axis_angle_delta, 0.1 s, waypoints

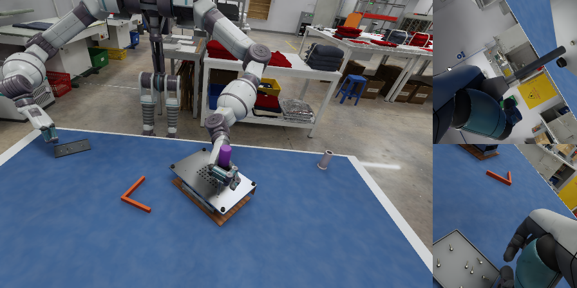R 599 -316 836, -1 0 -100, 62 78 0, 1, tips 24 43 133, 27 73 135, 9 54 92. L 879 507 992, 65 75 -9, -76 65 1, 0, tips 48 -74 130, 29 -47 86, 8 -46 84. Base. Camera 1327 406 1461, -80 2 -60, -5 99 10

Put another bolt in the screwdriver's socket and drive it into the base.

right position: -0.1 0.1 0.1; rotation: 0.88 0.37 -0.29 0.2; gripper: 0.0; thumb: 0.0 0.0 0.0; index: 0.0 0.0 0.0; middle: 0.0 0.0 -0.1
left position: 0.0 0.0 0.0; rotation: -0.75 0.64 -0.16 0.6; thumb: -0.2 -0.4 -0.2; index: 0.1 -1.0 -1.5; middle: 0.1 -1.1 -1.3
base: 0.0 0.0 0.0
